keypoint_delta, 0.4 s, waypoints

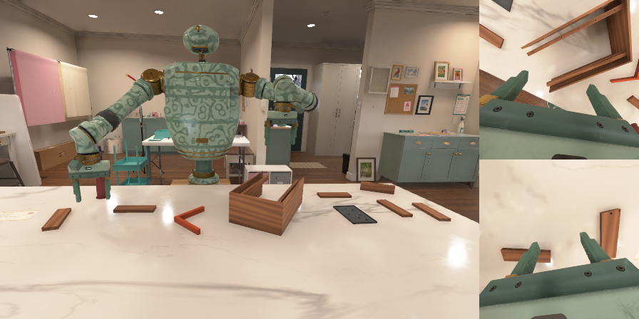R -487 320 767, 0 100 0, -94 0 -34, 76. L 165 145 947, -1 100 1, -90 0 -44, 110. Base. Camera 417, 1 23 97, 100 -2 0

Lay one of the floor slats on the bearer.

R501500500 L501500500 B492414501
